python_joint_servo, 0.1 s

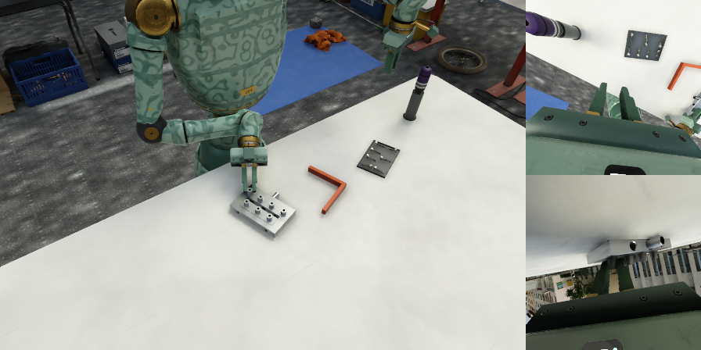R joints 21 22 -70 106 3 -125 -40, 408 -160 38, 75 -46 -47, 52 85 0, 15. L joints 58 69 -39 119 138 -139 113, 400 361 267, 0 0 -100, 30 -95 -1, 24. Torso joints 334. Base. Camera 1048 -539 911, -56 37 -74, 55 83 0
right.servo_j([0.362, 0.378, -1.223, 1.846, 0.046, -2.181, -0.703])
right.gripper.move(0.015)
left.servo_j([1.015, 1.200, -0.689, 2.070, 2.401, -2.422, 1.978])
left.gripper.move(0.024)
torso.move(0.334)
base.move(0.000, 0.000, 0.000)

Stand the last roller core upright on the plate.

right.servo_j([0.361, 0.378, -1.224, 1.844, 0.045, -2.181, -0.702])
right.gripper.move(0.030)
